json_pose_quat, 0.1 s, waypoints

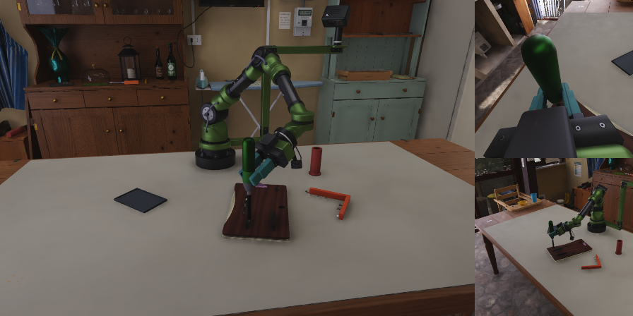R 528 46 170, 40 -74 -54, -88 -48 1, 32. Camera 1257 -93 507, -92 14 -36, 15 99 0
{"arm": {"position": [0.528, 0.046, 0.170], "rotation": [0.250, 0.757, -0.443, 0.411], "gripper": 0.032}}

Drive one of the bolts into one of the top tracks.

{"arm": {"position": [0.529, 0.044, 0.165], "rotation": [0.250, 0.757, -0.433, 0.422], "gripper": 0.022}}
